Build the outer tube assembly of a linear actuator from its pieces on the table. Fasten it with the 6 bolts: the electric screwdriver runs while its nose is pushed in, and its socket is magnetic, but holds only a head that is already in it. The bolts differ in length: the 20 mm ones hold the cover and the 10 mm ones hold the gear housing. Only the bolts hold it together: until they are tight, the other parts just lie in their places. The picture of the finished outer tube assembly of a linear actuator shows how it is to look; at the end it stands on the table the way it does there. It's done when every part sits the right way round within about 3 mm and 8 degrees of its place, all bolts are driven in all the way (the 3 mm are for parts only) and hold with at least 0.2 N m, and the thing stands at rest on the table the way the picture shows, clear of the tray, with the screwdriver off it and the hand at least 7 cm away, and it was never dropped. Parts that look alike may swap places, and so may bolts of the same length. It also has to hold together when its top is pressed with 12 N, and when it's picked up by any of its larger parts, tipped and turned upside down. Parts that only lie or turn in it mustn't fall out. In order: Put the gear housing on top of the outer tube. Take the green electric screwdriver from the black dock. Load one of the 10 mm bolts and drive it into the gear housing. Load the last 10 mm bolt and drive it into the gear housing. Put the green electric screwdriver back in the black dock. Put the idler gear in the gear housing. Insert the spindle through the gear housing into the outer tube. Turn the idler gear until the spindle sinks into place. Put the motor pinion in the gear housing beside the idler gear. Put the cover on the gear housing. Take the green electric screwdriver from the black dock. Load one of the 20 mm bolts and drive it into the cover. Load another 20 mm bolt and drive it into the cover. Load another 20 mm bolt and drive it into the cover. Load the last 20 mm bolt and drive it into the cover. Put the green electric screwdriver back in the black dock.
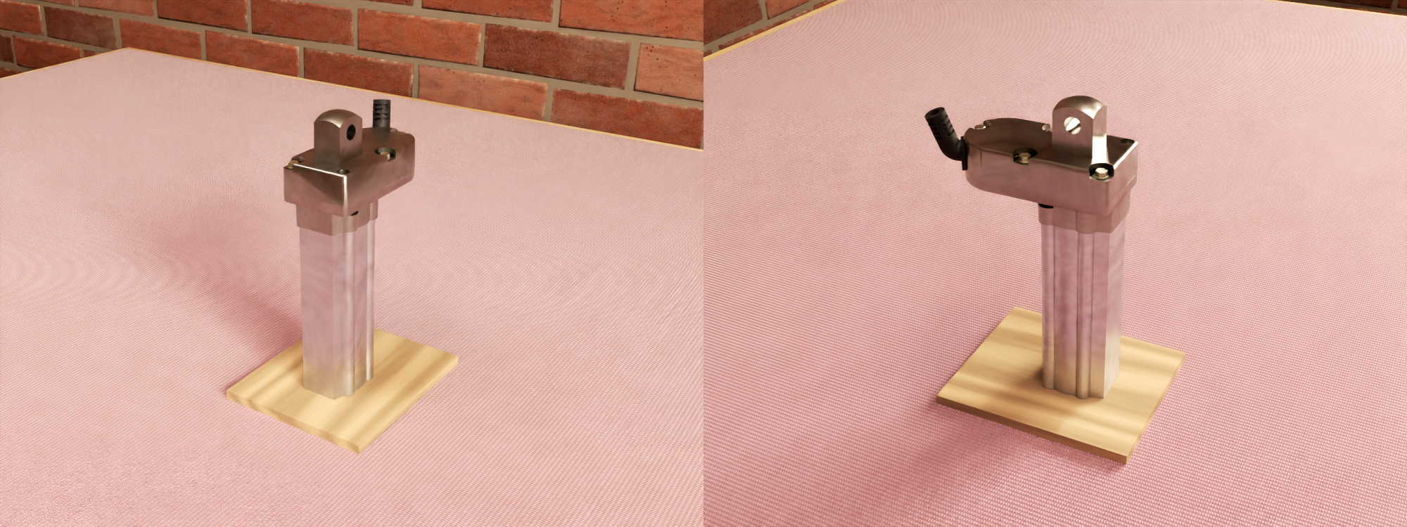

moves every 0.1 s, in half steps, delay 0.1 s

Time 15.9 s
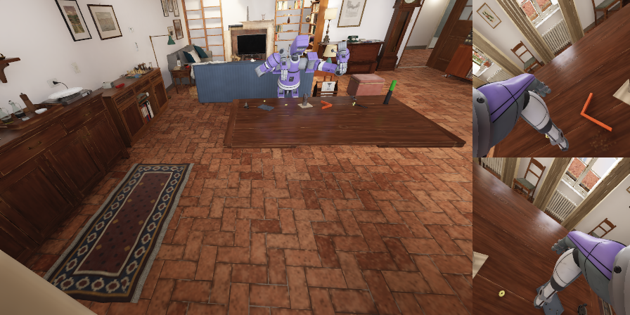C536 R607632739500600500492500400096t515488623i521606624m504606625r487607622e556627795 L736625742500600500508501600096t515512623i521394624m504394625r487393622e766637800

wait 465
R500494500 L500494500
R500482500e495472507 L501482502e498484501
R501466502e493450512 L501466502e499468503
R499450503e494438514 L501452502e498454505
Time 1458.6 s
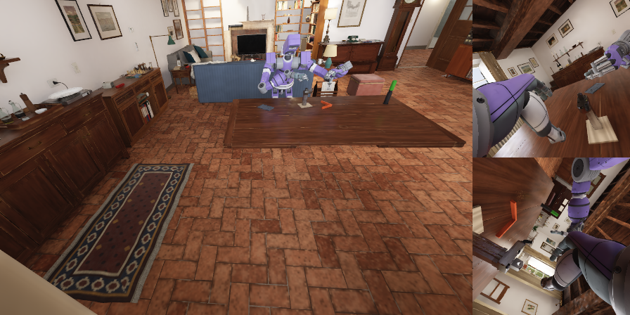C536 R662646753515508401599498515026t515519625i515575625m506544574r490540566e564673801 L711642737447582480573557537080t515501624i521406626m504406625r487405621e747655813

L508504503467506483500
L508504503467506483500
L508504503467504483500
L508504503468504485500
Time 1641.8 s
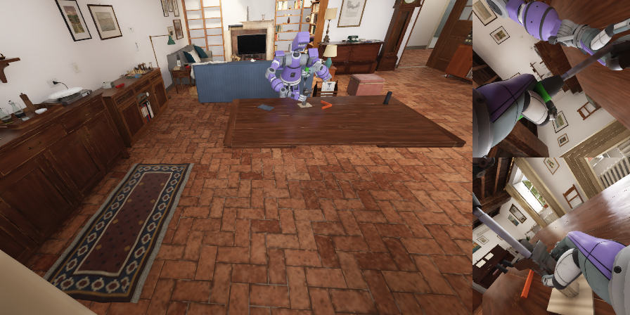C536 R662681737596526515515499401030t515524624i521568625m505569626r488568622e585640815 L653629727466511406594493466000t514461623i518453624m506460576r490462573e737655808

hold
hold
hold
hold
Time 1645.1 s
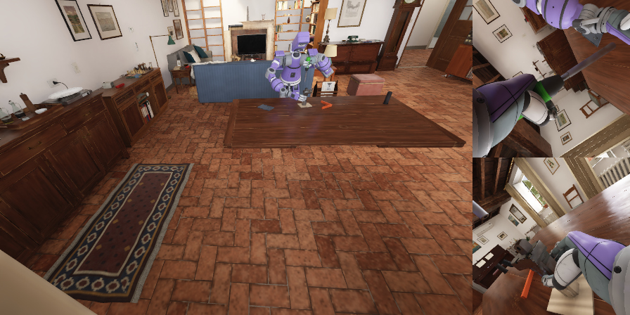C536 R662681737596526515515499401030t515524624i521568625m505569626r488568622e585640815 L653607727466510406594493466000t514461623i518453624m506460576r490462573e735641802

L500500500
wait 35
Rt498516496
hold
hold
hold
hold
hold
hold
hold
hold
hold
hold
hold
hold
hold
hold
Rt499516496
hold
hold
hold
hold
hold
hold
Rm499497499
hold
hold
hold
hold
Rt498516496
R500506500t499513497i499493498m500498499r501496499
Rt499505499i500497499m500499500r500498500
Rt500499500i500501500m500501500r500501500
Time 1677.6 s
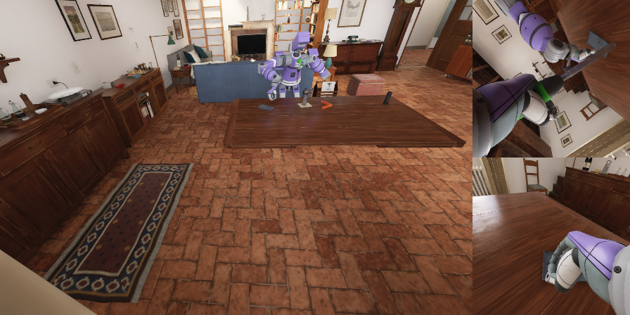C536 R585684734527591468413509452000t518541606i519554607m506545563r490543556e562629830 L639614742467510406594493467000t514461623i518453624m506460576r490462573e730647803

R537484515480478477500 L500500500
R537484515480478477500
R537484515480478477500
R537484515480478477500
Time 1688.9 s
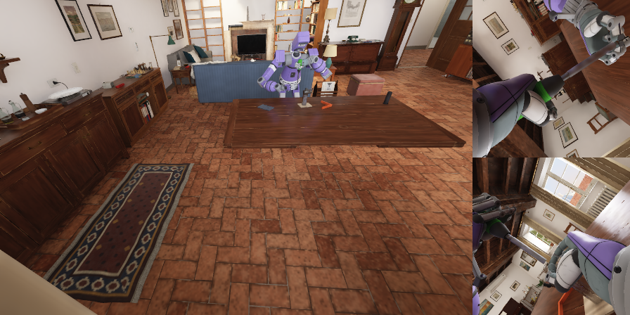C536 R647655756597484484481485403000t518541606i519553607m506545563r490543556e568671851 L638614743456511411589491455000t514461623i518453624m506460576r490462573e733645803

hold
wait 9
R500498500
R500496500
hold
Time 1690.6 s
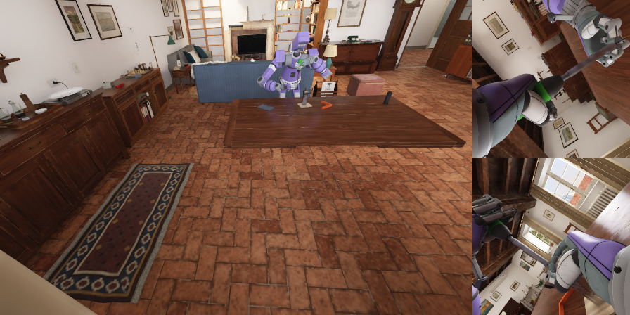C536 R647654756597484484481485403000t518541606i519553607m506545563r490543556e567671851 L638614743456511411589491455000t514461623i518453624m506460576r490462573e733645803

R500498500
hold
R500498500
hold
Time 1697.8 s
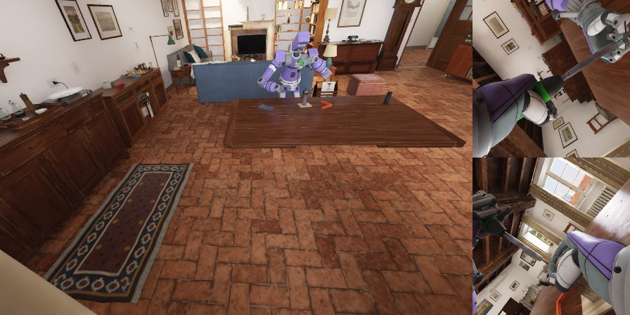C536 R647658756597484484481485403000t518542606i519552606m506545564r490543557e568672851 L638614743456511411589492455000t514461623i518453624m506460576r490462573e733645803

hold
hold
Ri500498499
hold
hold
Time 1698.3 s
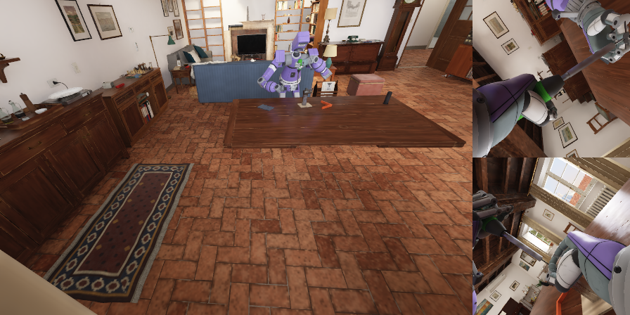C536 R647658756597484484481485403000t518542606i519552607m506545564r490543557e568672851 L638614743456511411589492455000t514461623i518453624m506460576r490462573e733645803

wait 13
Rt502503498
hold
Li505524487
hold
hold
hold
Li505525486
hold
hold
hold
hold
hold
hold
hold
hold
hold
hold
hold
hold
Ri500498500
hold
hold
Rt502504497
hold
Rt501503498
Rt500501500i500499500
Rt500499500i500501500
Rt500498500i500502500
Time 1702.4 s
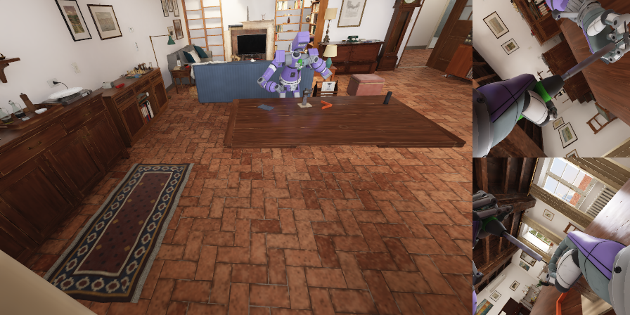C536 R647658756597484484481485403000t518542606i519552607m506545564r490543557e568672851 L638614743456512411589492455000t514461623i518453624m506460576r490462573e733645803

Rt501498500i500503500
Rt501497500i500503500
Rt500494500i499506500m500500502r500499502
Rt500493500i499507500m500499505r500499505
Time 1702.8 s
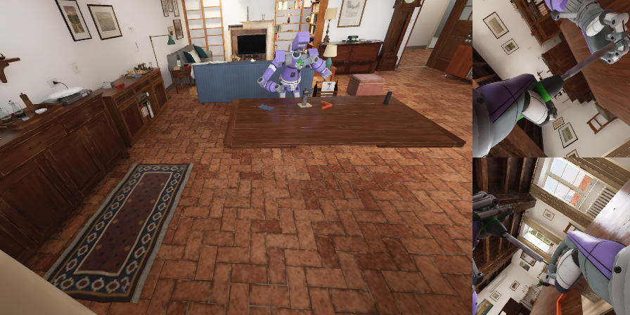C536 R647657756597484484481485403000t518539606i519555607m506545564r490543557e568672851 L638614743456511411589491455000t514461623i518453624m506460576r490462573e733645803

Rm500500506r500499505
Rt500497500m500500506r500499505
Rm500500502r500499504
Rm500500502r500499503
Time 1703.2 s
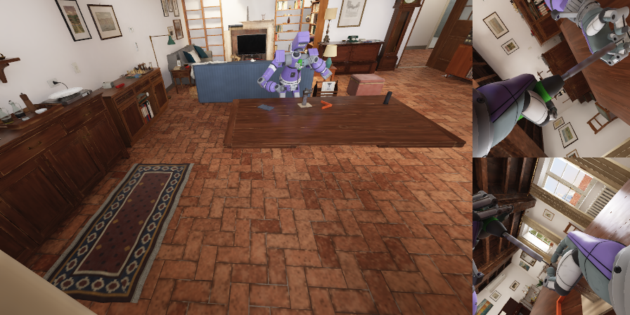C536 R647658756597484484481485403005t518533606i518562607m506544571r490541563e568672851 L638614743456511411589491455000t514461623i518453624m506460576r490462573e733645803

Rm500500502 L501496502
L501488502
L500478500
Rm500500501 L498476501
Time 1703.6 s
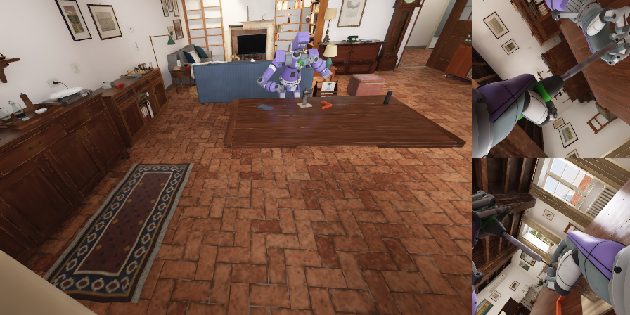C536 R647658756597484484481485403006t518532606i518562607m506544573r490540566e568672851 L638614743456511411589491455000t514461623i518453624m506460576r490462573e733645803

L500480500
L500486500
hold
hold
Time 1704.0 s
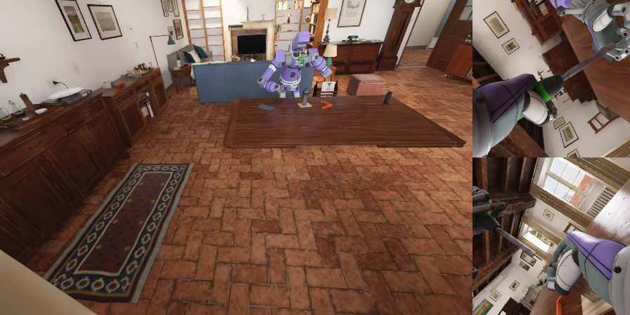C536 R647658756597484484481485403006t518532606i518562607m506544574r490540566e568672851 L638609743456511411589491455000t514461623i518453624m506460576r490462573e732642802

hold
hold
hold
hold
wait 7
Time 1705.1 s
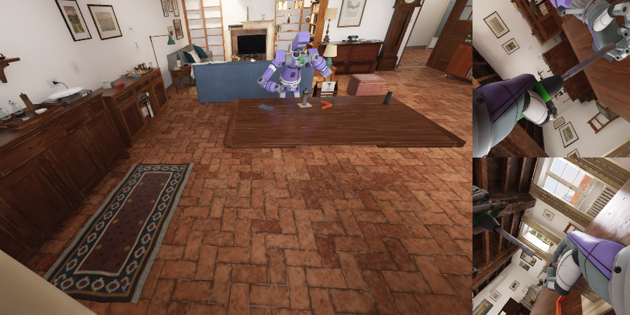C536 R647658756597484484481485403006t518532606i518562607m506544574r490540566e568672851 L638609743456511411589491455000t514461623i518453624m506460576r490462573e732642802

hold
hold
hold
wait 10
R493502504 L504496500
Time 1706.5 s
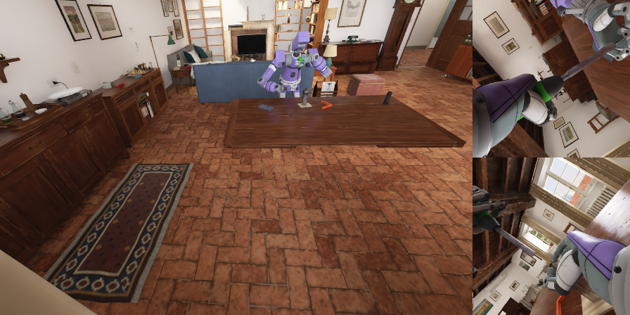C536 R647658756597484484481485403006t518532606i518562607m506544574r490540566e568672851 L638609743456511411589491455000t514461623i518453624m506460576r490462573e732642802

R480504505e492498511 L509486496
R472510498503496505500t499494501i499505500 L523484488
R474522479504490513500t499489500i499511500 L544496476
R483528461508486521500t498487501i498514500 L565510464
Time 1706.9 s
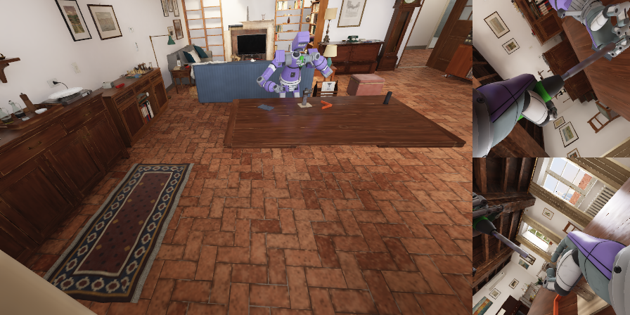C536 R643659756598487485484486402010t517529607i518564607m506544574r490540566e566670852 L641607741456511411589491455000t514461623i518453624m506460576r490462573e733641802

R491532451511484526500t499490501 L576518456
R497532448511482528500t498495500 L579520457500502500500
R498532445510482529500 L579524457
R499532449510482529500t500499499 L575526458500500500500
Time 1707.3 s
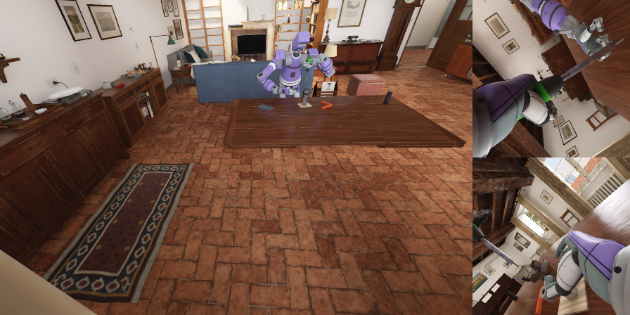C536 R641667746600505498498491400028t516518607i516576607m506544574r490540566e564656839 L657611732455511411588491454000t514461623i518453624m506460576r490462573e741643805

R501530453509484527500 L572528460
R502526459509486522500 L554530469
R502520468507490519500 L529532481
R499510480504494512500 L510528493
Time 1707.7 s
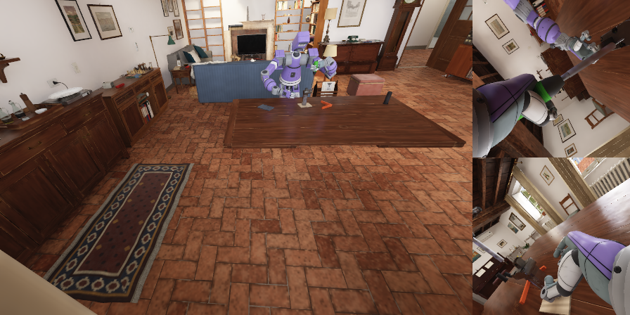C536 R642674737597522510511499401028t516517607i516577607m506544574r490540566e572647826 L670618725455510411588491454000t514461623i518453624m506460576r490462573e745646808

R498504492501498506500 L502514499
hold
R503500501
hold
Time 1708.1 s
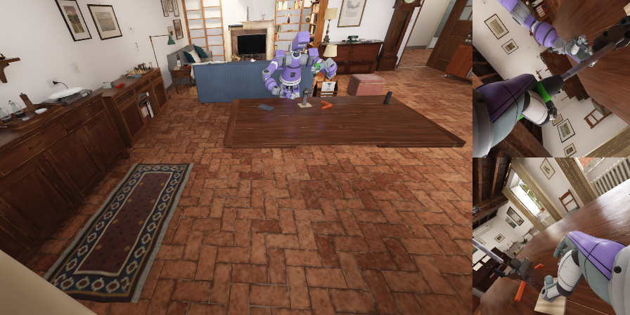C536 R641675735596526512513500401028t516517607i516577607m506544574r490540566e576645822 L671621725455510411589491454000t514461623i518453624m506460576r490462573e746648809

hold
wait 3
Ri500501501
Rt501497507i500505509m499500508r500499503
Rt502488514i501516516m498508529r500499519
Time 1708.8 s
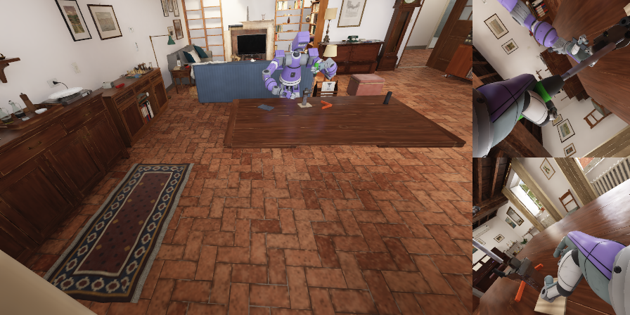C536 R642675735596526512512500401029t516517607i516577608m506544574r490540566e576645822 L671621725455510411589491454000t514461623i518453624m506460576r490462573e746648809

Rt501479516i502524515m498536547r498521547
Rt499476510i504519508m498559541r497555552
Rt498483503i504508501m499554521r497561535
Rt498493500i503504499m500527503r500547509
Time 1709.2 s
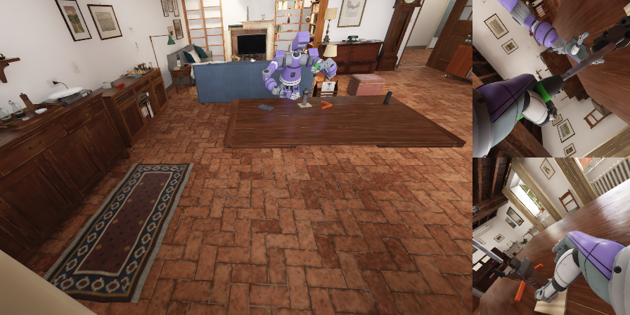C536 R642675735596526512512500401087t517493624i519603625m504587625r487573621e576645822 L671621725455510411589491454000t514461623i518453624m506460576r490462573e746648809

Rt499497499m500510499r500518498
Rr500509498
Rr500504499
hold
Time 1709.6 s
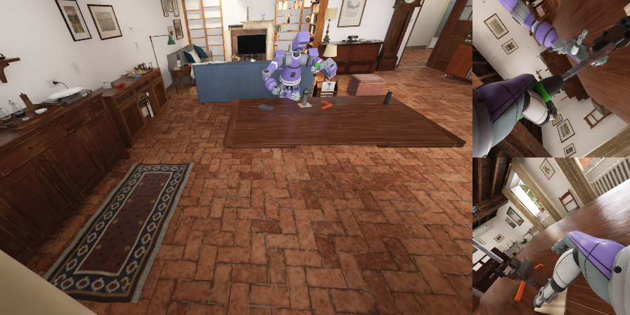C536 R642675735596526512512500401096t515489623i521605624m504605625r487604622e576645822 L671621725455510411589491454000t514461623i518453624m506460576r490462573e746648809

hold
hold
hold
hold
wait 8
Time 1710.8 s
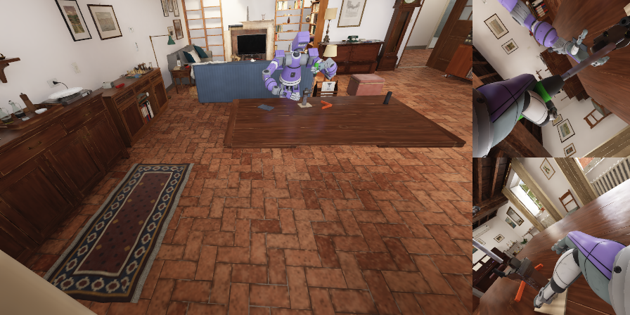C536 R642675735596526512512500401096t515488623i521606624m504606625r487607621e576645822 L671621725455510411589491454000t514461623i518453624m506460576r490462573e746648809

hold
hold
hold
hold
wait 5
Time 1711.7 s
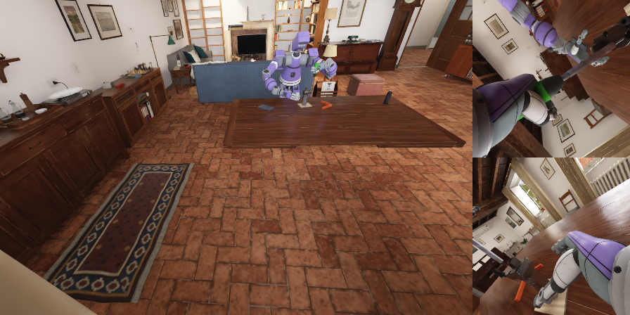C536 R642675735596526512512500401096t515488623i521606624m504606625r487607621e576645822 L671621725455510411589491454000t514461623i518453624m506460576r490462573e746648809

hold
hold
hold
hold
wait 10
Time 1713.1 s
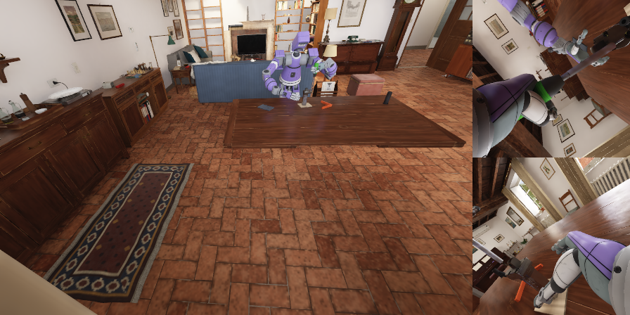C536 R642675735596526512512500401096t515488623i521606624m504606625r487607621e576645822 L671621725455510411589491454000t514461623i518453624m506460576r490462573e746648809

hold
R508502503t500511501i500495501m500494500r500494500
R525508505t500516501i500489501m500489500r500488500
R546514508t500516501i500488501m500488500r500488500
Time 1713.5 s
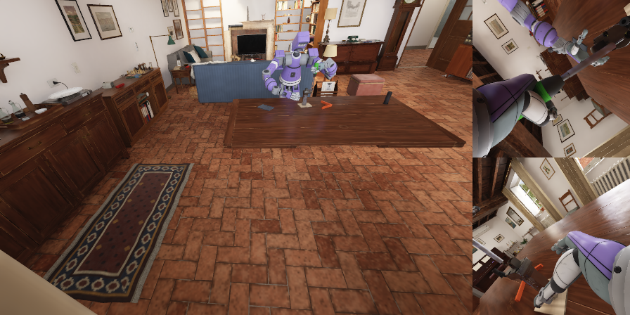C536 R642675735596526512512500401096t515490623i521604625m504605625r487605621e576645823 L671621725455510411589491454000t514461623i518453624m506460576r490462573e746648809

R567518509t500507500i500492499m500488500r500488500
R572518509502500499500t500506500i500492499m500489500r500494500
R562516507i500497500m500495500r500495500
R546512506500500500500i500495500m500496500r500496500
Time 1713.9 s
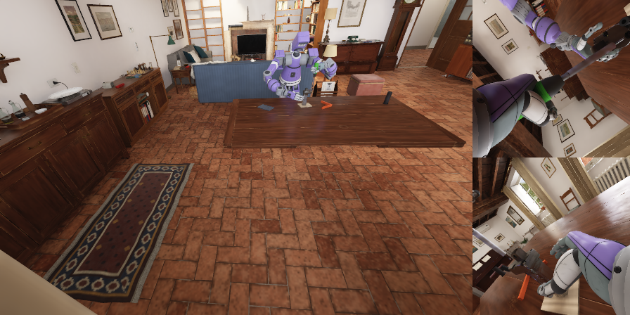C536 R655678737596526512513500401069t516505624i521590625m504589625r488590621e579648821 L671621725455510411589491454000t514461623i518453624m506460576r490462573e746648809

R533508504t500505500i500498500m500499500
R521504503t500509500i500496500m500498500
Rt500499500i500499500
hold
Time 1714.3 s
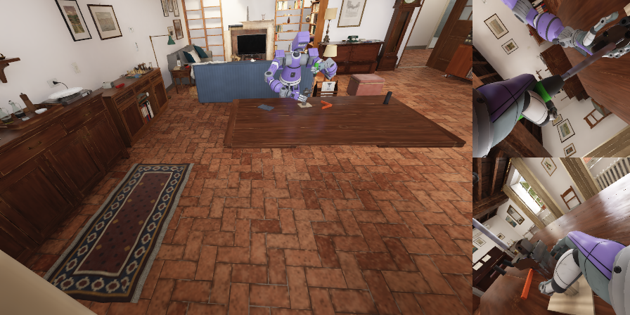C536 R662680738596526512513500401059t515512624i520586625m504586625r488586621e582649820 L671621725455510411589491454000t514461623i518453624m506460576r490462573e746648809

Rt499501500i501498500m500497500r500497500
Ri501495500m500495500r500495500
Rt500505500i500495500m500495500r500495500
Rt500504500i500495500m500495500r500495500
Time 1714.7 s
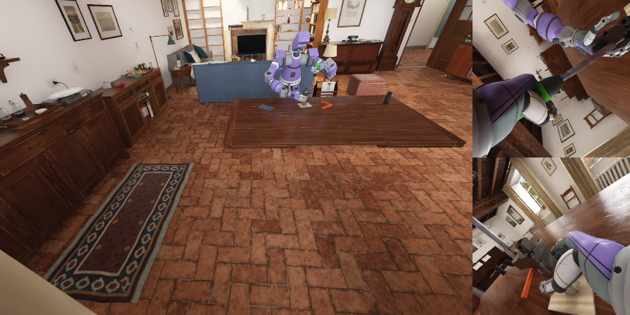C536 R662681738596526512513500401058t515511624i521584625m504584625r488585621e582649820 L671621725455510411589491454000t514461623i518453624m506460576r490462573e746648809

Rt500501500i500499500m501500500r500495500
Rt500505500i500497500m500499500
Rt501512498i500494499m500497499
Rt501517497i500490499m500494499
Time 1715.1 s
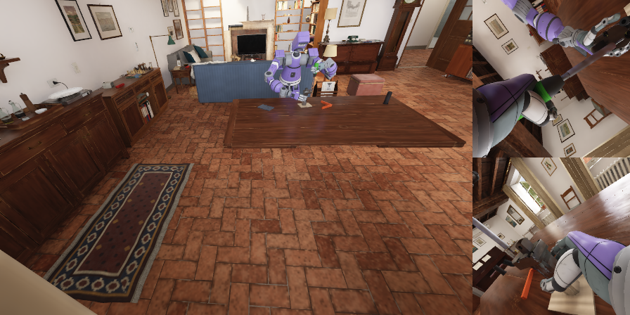C536 R662680738596526512513500401049t515516624i521579625m504580625r488578621e582649820 L671621725455510411589491454000t514461623i518453624m506460576r490462573e746648809

Rt501512498m500494499r500494500
Rt500509498i500493499m500494499r500493500
Rt501509498i499493499m500496500
Rt501512498i499491499m500495500r500498500
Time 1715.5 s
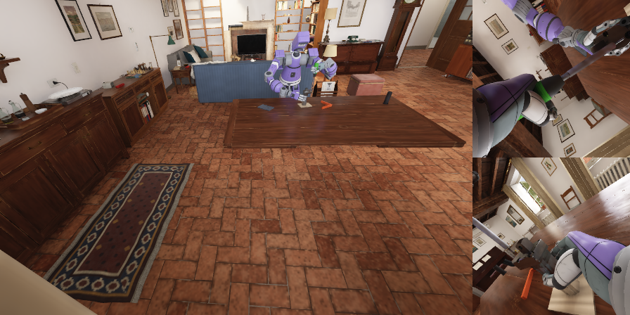C536 R662680738596526512513500401031t516527623i521572625m504573624r488573622e582649820 L671621725455510411589491454000t514461623i518453624m506460576r490462573e746648809

R500502500r500498499
R500504500t501513497m500495499
R500506500t501514497i500490498m500494499
R500508500
R500510500t500515496r500499500
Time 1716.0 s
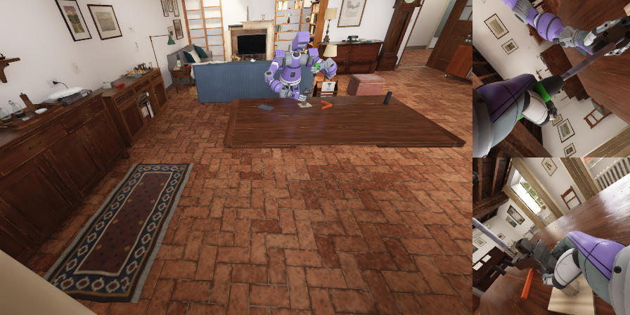C536 R662681738596526512513500401030t516527624i521571625m504572625r488572621e582650820 L671620725455510411589491454000t514461623i518453624m506460576r490462573e746648809

Rm500495499
hold
hold
hold
Rt499515496
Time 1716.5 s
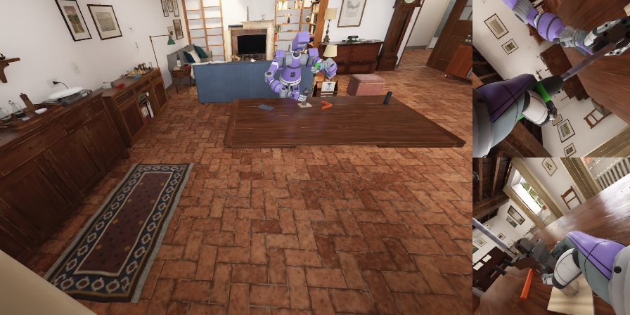C536 R662681738596525512513500401030t517526624i521571625m504571625r488572621e583650820 L671620725455510411589491454000t514461623i518453624m506460576r490462573e746648809

hold
hold
hold
Rt498515496
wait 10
Rt497515496
hold
hold
hold
hold
hold
hold
Rm500494498
hold
hold
Rr500500501
hold
Rr500499500
Rr500496499
Rt497515496
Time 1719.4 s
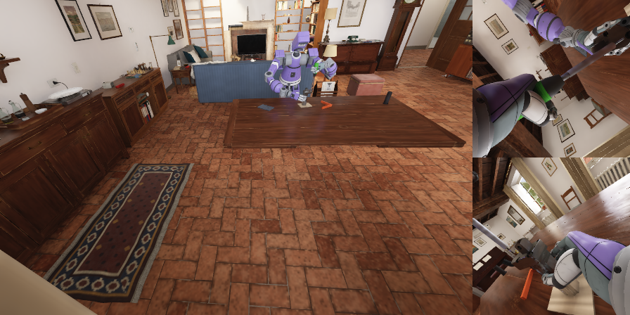C536 R662681738596525512513500401030t516527624i521571625m504571625r488573622e583650820 L671620725455510411589491454000t514461623i518453624m506460576r490462573e746648809

Rr500498499
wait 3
Rr500499500
hold
hold
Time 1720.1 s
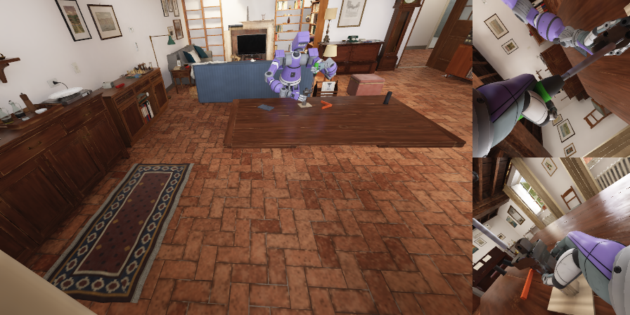C536 R662681738596525512513500401030t516526624i521571625m504571625r487572622e583650820 L671620725455510411589491454000t514461623i518453624m506460576r490462573e746648809

Rt496515496
hold
hold
hold
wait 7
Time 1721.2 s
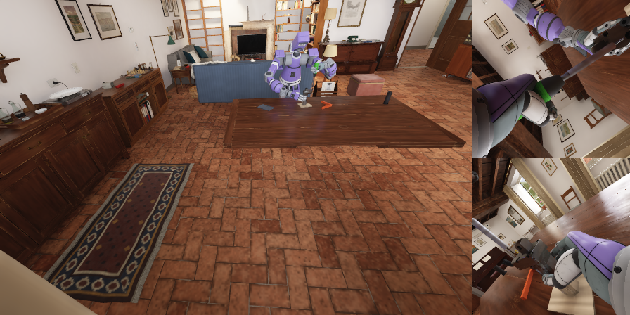C536 R662681738596525512513500401030t516526624i521571625m504571625r487572622e583650820 L671620725455510411589491454000t514461623i518453624m506460576r490462573e746648809

hold
L500502500
L502508499
L504512498
L504512498
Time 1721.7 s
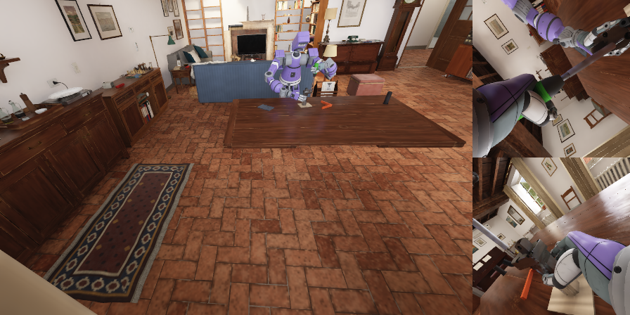C536 R662681738596525512513500401030t516526624i521571625m504571625r487572622e583650820 L671621725455510411589491454000t514461623i518453624m506460576r490462573e746649809

L502508499
hold
L500502500
hold
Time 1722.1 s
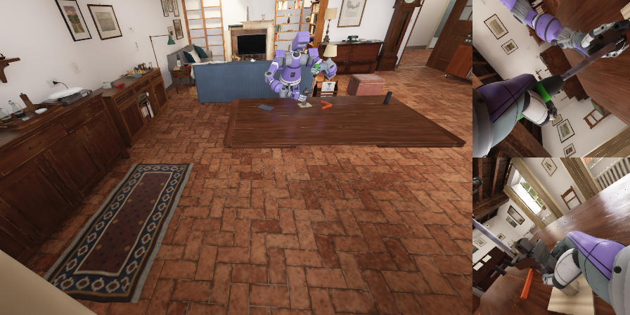C536 R662681738596525512513500401030t516526624i521571625m504571625r487572622e583650820 L672623725455510411589491454000t514461623i518453624m506460576r490462573e746650810

Rt497516495
Rr500499500
hold
hold
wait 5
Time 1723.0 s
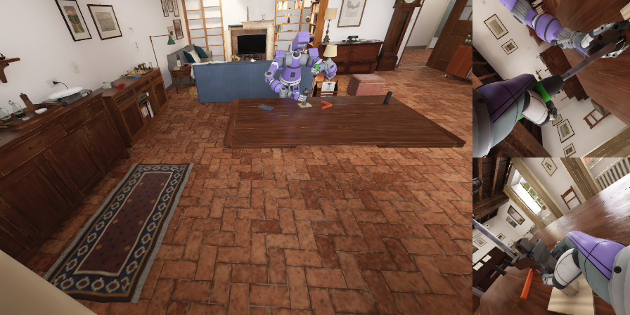C536 R662681738596525512513500401029t516526624i521571625m504571625r487572622e583650820 L672623725455510411589491454000t514461623i518453624m506460576r490462573e746650810

hold
hold
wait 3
Rr500500501
hold
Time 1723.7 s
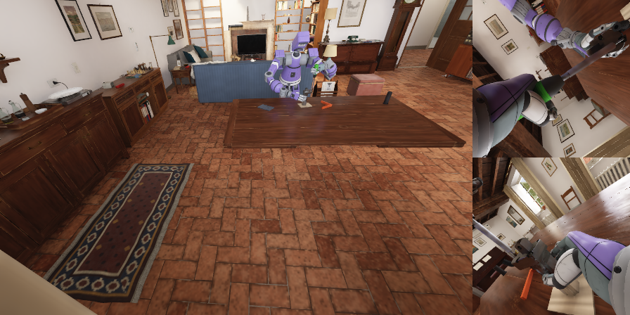C536 R662681738596525512513500401029t516526624i521571625m504571625r487572622e583650820 L672623725455510411589491454000t514461623i518453624m506460576r490462573e746650810

Rr500499500
Rr501497500
hold
hold
hold
hold
Rm501494498r500497499
hold
hold
Rr500498500
hold
hold
Rt498516495
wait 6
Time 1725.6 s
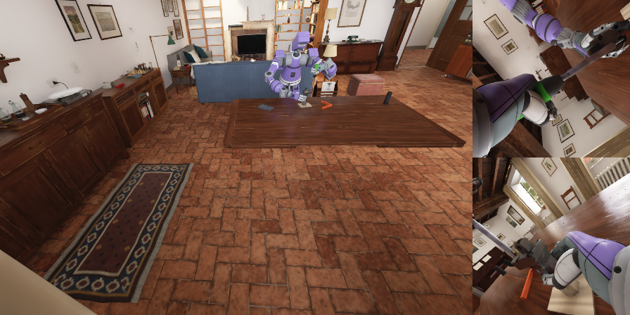C536 R662681738596525512513500401029t516526623i521571625m505571625r488572623e583650820 L672623725455510411589491454000t514461623i518453624m506460576r490462573e746650810

hold
hold
hold
hold
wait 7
